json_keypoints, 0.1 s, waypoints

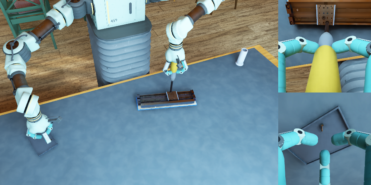R 506 -517 42, 1 0 -100, 74 -67 0, 25, tips 0 -21 132, 18 10 133, -18 11 132. L 452 149 181, 3 4 -100, 26 -97 -3, 24, tips 0 21 132, 16 -9 132, -18 -10 131. Base. Camera 1218 -331 986, -63 24 -73, 36 93 0
{"right": {"points": [504.9, -517.4, 161.6, 488.8, -502.2, 41.5, 522.5, -532.8, 41.7], "thumb": [0.0, -20.7, 132.4], "index": [17.6, 10.3, 132.7], "middle": [-18.2, 10.6, 132.5]}, "left": {"points": [448.5, 144.2, 300.8, 458.0, 127.5, 180.3, 446.5, 170.1, 181.6], "thumb": [0.0, 21.3, 131.5], "index": [15.8, -9.2, 132.1], "middle": [-18.2, -9.9, 131.4]}, "base": [0.0, 0.0, 0.000]}

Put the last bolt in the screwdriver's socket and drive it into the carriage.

{"right": {"points": [504.4, -518.9, 161.9, 488.3, -502.2, 42.0, 521.9, -532.6, 41.8], "thumb": [0.0, -20.9, 132.5], "index": [18.1, 10.8, 132.7], "middle": [-17.8, 9.9, 132.7]}, "left": {"points": [446.1, 144.7, 301.8, 455.9, 134.5, 181.7, 448.0, 163.7, 182.4], "thumb": [1.0, 7.0, 121.7], "index": [-2.8, 3.0, 116.1], "middle": [-2.8, -0.3, 118.5]}, "base": [0.0, -0.2, 0.000]}
